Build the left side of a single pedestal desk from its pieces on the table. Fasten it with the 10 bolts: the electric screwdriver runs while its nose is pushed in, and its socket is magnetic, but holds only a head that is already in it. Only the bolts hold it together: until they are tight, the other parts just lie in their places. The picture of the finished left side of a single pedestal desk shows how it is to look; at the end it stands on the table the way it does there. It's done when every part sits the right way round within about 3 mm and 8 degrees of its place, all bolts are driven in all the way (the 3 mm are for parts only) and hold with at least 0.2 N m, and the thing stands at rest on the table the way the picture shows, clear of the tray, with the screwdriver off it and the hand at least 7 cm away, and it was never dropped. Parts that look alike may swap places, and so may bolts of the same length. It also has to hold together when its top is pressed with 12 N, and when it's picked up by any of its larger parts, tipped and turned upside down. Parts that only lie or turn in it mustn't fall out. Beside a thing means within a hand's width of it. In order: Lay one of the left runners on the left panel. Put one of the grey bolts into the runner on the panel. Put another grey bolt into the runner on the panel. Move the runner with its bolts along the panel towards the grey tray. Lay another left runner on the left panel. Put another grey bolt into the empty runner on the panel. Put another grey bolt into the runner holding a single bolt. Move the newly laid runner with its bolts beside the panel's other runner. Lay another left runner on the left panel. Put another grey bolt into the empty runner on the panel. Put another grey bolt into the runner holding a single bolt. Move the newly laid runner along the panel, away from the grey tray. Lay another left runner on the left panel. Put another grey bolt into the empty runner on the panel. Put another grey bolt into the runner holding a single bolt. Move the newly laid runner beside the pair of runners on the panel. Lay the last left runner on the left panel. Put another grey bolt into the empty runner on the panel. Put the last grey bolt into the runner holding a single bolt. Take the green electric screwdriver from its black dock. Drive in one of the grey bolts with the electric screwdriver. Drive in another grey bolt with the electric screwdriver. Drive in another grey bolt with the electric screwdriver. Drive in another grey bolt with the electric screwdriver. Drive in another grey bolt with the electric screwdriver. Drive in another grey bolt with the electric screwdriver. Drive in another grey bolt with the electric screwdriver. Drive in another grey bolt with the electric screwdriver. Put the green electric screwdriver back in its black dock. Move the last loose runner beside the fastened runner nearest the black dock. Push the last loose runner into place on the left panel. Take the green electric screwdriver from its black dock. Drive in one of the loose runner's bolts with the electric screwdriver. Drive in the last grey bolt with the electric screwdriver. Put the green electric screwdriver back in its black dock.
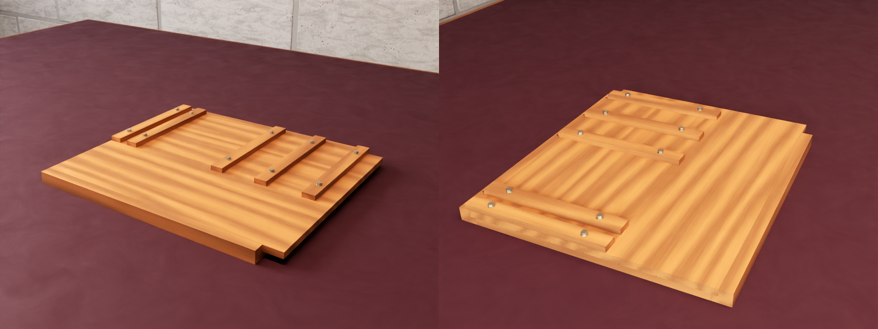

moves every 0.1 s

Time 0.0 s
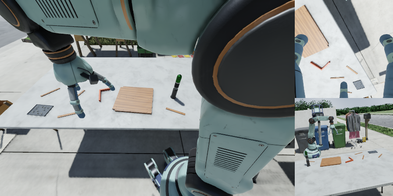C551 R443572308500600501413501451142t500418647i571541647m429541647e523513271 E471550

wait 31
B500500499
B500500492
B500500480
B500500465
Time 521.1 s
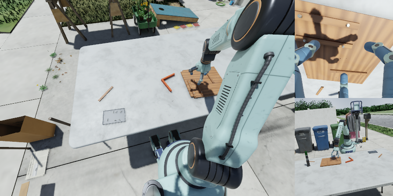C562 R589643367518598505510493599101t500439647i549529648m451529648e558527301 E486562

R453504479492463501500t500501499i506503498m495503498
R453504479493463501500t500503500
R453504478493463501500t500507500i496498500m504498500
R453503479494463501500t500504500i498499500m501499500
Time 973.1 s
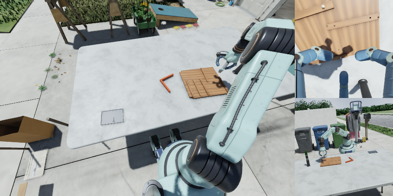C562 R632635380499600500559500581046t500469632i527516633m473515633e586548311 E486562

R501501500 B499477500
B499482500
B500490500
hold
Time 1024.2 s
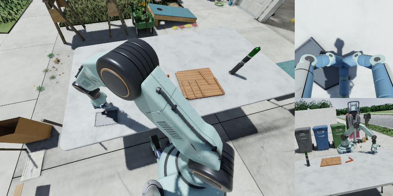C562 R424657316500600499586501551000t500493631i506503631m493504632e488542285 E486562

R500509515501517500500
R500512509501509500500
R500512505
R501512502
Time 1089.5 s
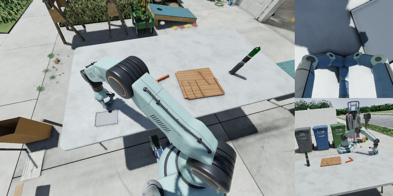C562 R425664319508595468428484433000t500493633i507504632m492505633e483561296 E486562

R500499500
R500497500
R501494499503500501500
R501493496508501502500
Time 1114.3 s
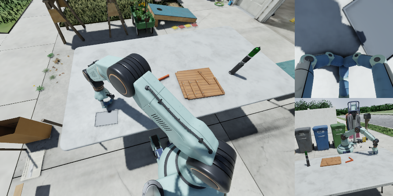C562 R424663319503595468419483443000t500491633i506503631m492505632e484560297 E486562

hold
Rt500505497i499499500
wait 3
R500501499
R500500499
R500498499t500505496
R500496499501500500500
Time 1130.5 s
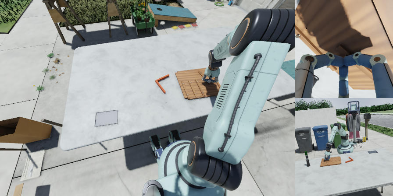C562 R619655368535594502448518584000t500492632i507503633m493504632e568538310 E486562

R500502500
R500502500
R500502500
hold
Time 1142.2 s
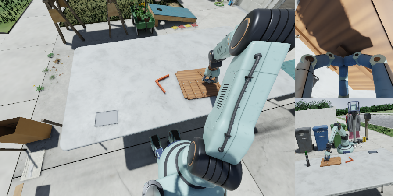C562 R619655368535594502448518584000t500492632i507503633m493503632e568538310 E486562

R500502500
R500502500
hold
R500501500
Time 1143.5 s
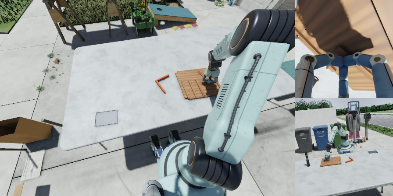C562 R619656368535594502448518584000t500492632i507503633m493503632e568538310 E486562

R501499500
R500498500
R500498500
hold
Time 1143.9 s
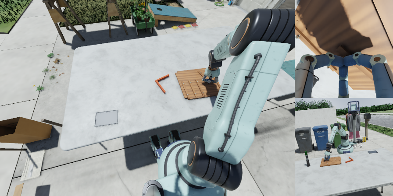C562 R619655368535594502448518584000t500492632i507503633m493503632e568538310 E486562

hold
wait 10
R500501499
R500502499
R500502500
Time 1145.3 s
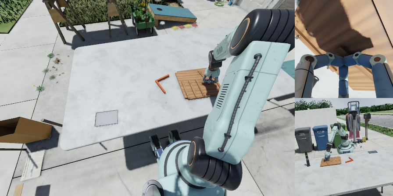C562 R619656368535594502448518584000t500492632i507503633m493503632e568538310 E486562

hold
R500501500
hold
hold
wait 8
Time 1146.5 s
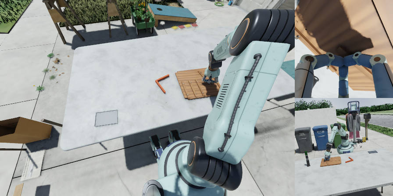C562 R619656368535594502448518584000t500492632i507503633m493503632e568538310 E486562

hold
hold
hold
hold
Ri495497495
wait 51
R500499500
R500498500
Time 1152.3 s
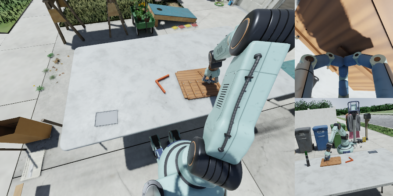C562 R619656368535594502448518584000t500492632i507503633m493503632e568538310 E486562

R499498501
R498499501
R498499501
hold
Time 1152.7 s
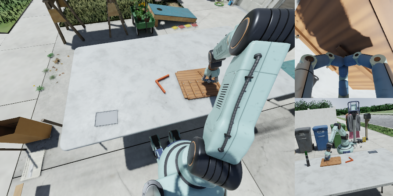C562 R618655368535594502448518584000t500492632i507503633m493503632e568538310 E486562

R500500500
Ri496496495
hold
hold
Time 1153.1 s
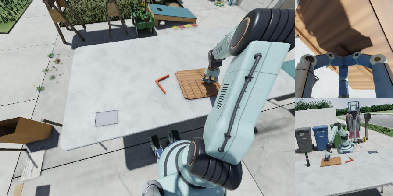C562 R618655368535594502448518584000t500492632i507503633m493503632e568538310 E486562

hold
hold
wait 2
Ri495497496
hold
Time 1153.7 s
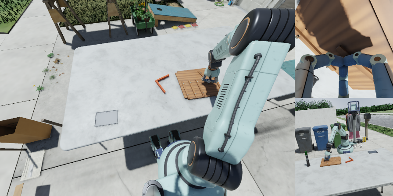C562 R618655368535594502448518584000t500492632i507503633m493503632e568538310 E486562

hold
hold
R500502500
hold
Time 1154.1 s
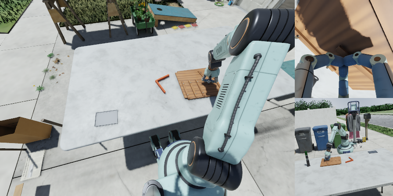C562 R618656368535594502448518584000t500492632i507503633m493503632e568538310 E486562

R500502500
hold
R500501500
hold
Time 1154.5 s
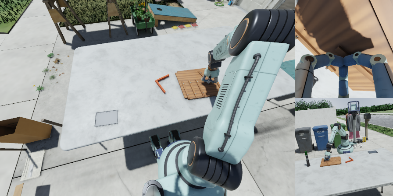C562 R618656368535594502448518584000t500492632i507503633m493503632e568538310 E486562

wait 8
Ri495498496
R500501500
Rt500503498
hold
hold
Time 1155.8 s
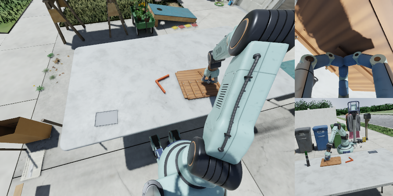C562 R618656368535594502448518584000t500492632i507503633m493503632e568538310 E486562

hold
hold
Rm503498499
hold
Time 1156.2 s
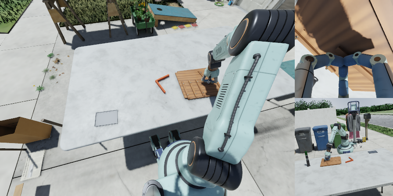C562 R618656368535594502448518584000t500492632i507503633m493503632e568538310 E486562

Rm502498499
hold
hold
hold
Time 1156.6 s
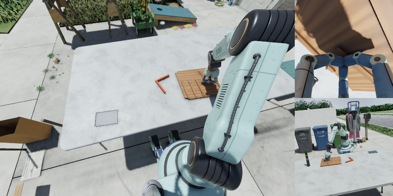C562 R618656368535594502448518584000t500492632i507503633m493503632e568538310 E486562

R500501500
Rt500502499i497499498m501499499
R500501500t500500501i499500500m501500500
R500501500t500498500i502501500m498501500
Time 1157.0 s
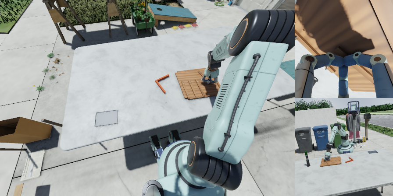C562 R618657368535594502448518584000t500492632i507503633m493503632e568539310 E486562

hold
hold
Ri501501500
Rt500496500i503503500m497502500
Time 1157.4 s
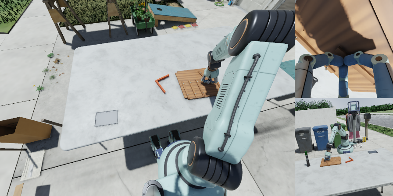C562 R618657368535594502448518584003t500490632i509504633m491504632e568539310 E486562

hold
hold
hold
R500498500t500499500i501501500m499502500
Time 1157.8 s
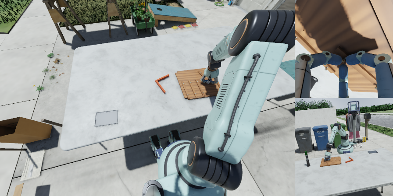C562 R618657368535594502448518584010t500487632i511507633m488506632e568539310 E486562

R499496500
R500491500
R501485501
R501486501
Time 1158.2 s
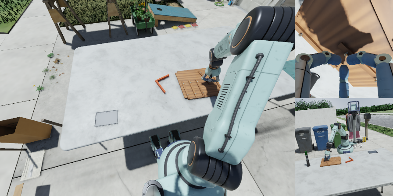C562 R618652368535594502448518584012t500486632i512507633m488507632e568537309 E486562

R501493500
hold
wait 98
Rt500498501i501500500m499500501
R499496501
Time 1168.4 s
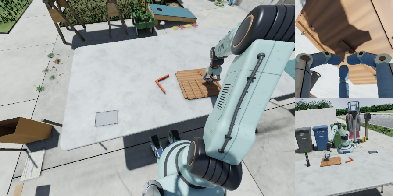C562 R618651368535594502448518584013t500486632i512507633m488507632e567536308 E486562

R499489501501501501500t500499500
R498478502501502502500t500495500i505503500m495503500
R496468502501504504500t500498500i503502500m497502500
R493458504501506507500t500489500i510506500m490506500
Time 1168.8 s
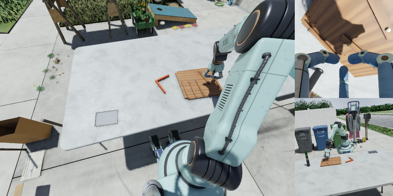C562 R617642369533595502451515586020t500482633i516509633m484509633e566532304 E486562

R491450507502507509500t500492501i508504500m493504500
R490446508502509510500t500490500i509505500m491505500
R489445509501510511500t500493503i509505506m491505506
R489446509501509511500t500494501i508505504m492505504
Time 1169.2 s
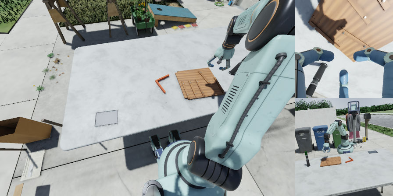C562 R613619372519598501462506592043t500470634i526515634m474515634e565526299 E486562

R490447508500509511500t500493507i512507511m488507511
R490449507500509510500t500493506i509505509m491505509
R491456506500508509500t500484509i512507506m488507506
R493467505500506507500t500489507i505503503m494503503
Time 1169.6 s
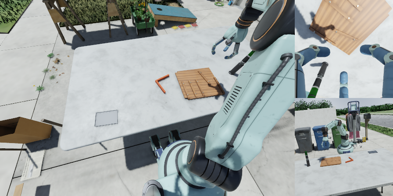C562 R608597375505600501473501596071t500460642i539522645m461522645e567526297 E486562

R495478503500504505500t500485504i511507501m488507501
R497488502499503503500t500490501i509505501m491505501
R499496501t500492500
Rt500496500
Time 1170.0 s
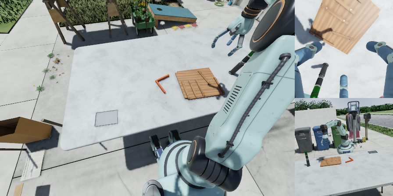C562 R606591376500600500478500598097t500444646i549528647m450528647e568527298 E486562

hold
hold
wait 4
B500498500
B499496500
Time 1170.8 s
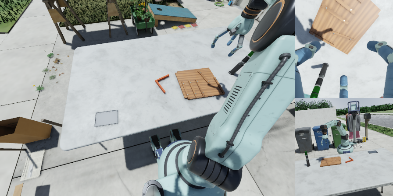C562 R606591376500600500478500598099t500443647i550529647m450529647e568527298 E486562

R501500500 B498492500
B497489500
B496485500
B495482500
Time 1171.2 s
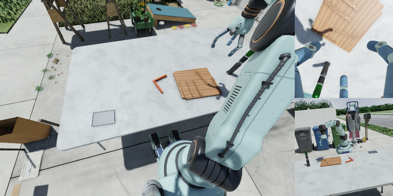C562 R606591376500600500478500598099t500443647i550529647m450529647e567527298 E486562

B494480500
B494478500
B494475500
B493471500
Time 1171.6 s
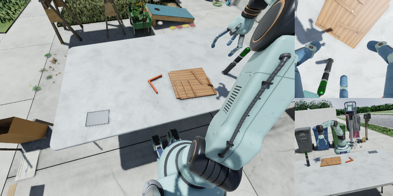C562 R607591376500600500478500598099t500443647i550529647m450529647e567527298 E486562

B492469500
B491468500
B491467500
B490465500
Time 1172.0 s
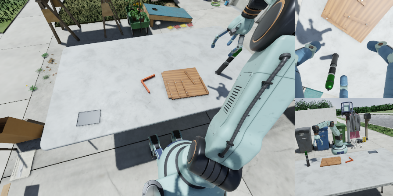C562 R606591376500600500478500598099t500443647i550529647m450529647e566527298 E486562

B490463500
B490462500
B490461499
B490462499
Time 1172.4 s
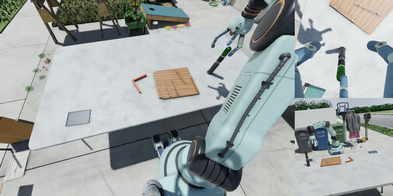C562 R606591376500600500478500598099t500443647i550529647m450529647e565527298 E486562

B490462500
B490461500
B490462500
B490462500
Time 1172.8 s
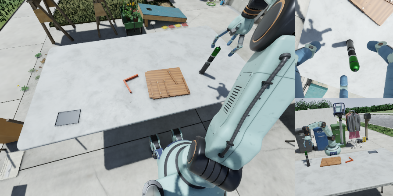C562 R606591376500600500478500598099t500443647i550529647m450529647e565527298 E486562

B490463500
B490465500
B491467500
B492468500
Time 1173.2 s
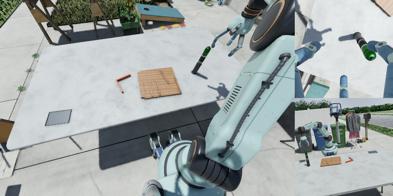C562 R606591376500600500478500598099t500443647i550529647m450529647e566527299 E486562

B492470500
B493473500
B493475500
B494477500
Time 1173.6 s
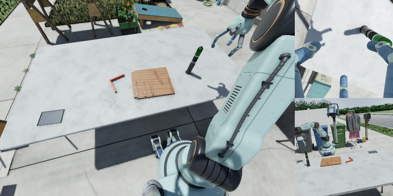C562 R606591376500600500478500598099t500443647i550529647m450529647e566527298 E486562

B495480500
B496483500
B496486500
B497489500
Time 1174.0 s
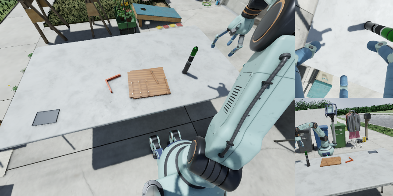C562 R606591376500600500478500598099t500443647i550529647m450529647e567527298 E486562

B498493500
B499496500
hold
hold
hold
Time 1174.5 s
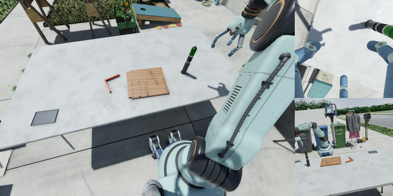C562 R606591376500600500478500598099t500443647i550529647m450529647e568527298 E486562

hold
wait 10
R499500501
R494500504
R488500508t500496500i503502500m497502500
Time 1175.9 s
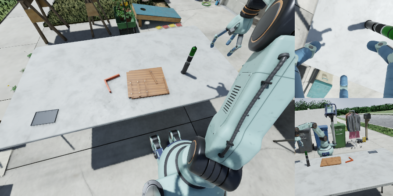C562 R605591378500600500478500598099t500442647i550529647m450529647e567527299 E486562

R478500514500499500500
R468500520t500494500i505503500m495503500
R460500527
R456501530t500494500i506503500m494503500
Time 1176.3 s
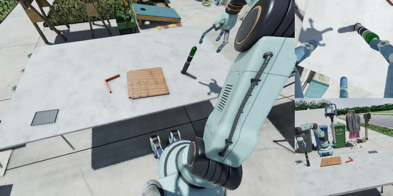C562 R590591388500600500477500597111t500436647i555532647m445532647e564530304 E486562

R459500528
R466500523
R477501515
R486501509
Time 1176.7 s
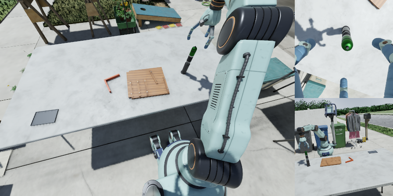C562 R577591396501600500477500597119t500432647i559533647m441534647e559538311 E486562

R493500504
hold
hold
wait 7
Rt500498500i502501500m498501500
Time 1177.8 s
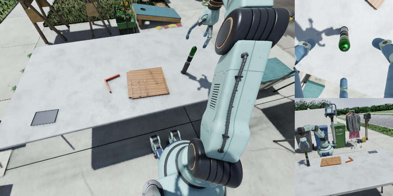C562 R576591397500600500477500597119t500432647i559534647m441534647e559538312 E486562

Rt500493500i505504500m495504500
Rt500492501i509506500m491506500
Rt500491501i510506500m490506500
Rt500493500
